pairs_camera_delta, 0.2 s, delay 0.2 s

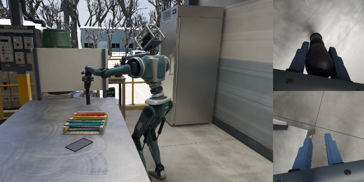R -191 -204 2417, -24 83 50, 78 -15 61, 24. L -522 -40 2106, -17 91 39, 74 -14 66, 36. Base. Camera 1387, 1 -97 -22

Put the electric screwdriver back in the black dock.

R: position x=+0 y=+0 z=+0 | L: position x=+0 y=+13 z=+2 grip=-34
